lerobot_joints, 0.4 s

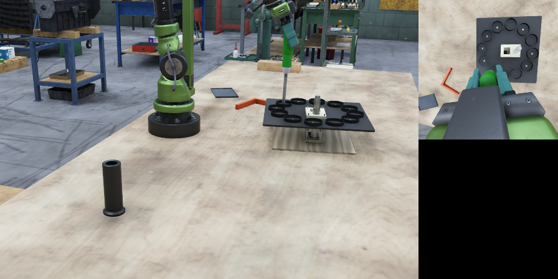R joints -20 -12 0 114 -15 60 -17, 346 125 291, 42 16 -90, 34 -94 -1, 36. Camera 563 -1418 504, -28 90 -33, 95 30 1
{"j1.pos": -20.0, "j2.pos": -12.3, "j3.pos": -0.3, "j4.pos": 114.5, "j5.pos": -15.4, "j6.pos": 60.0, "j7.pos": -16.7, "grip.pos": 39}

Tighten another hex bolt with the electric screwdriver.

{"j1.pos": -20.0, "j2.pos": -12.1, "j3.pos": -0.2, "j4.pos": 115.6, "j5.pos": -15.0, "j6.pos": 58.5, "j7.pos": -16.1, "grip.pos": 28}
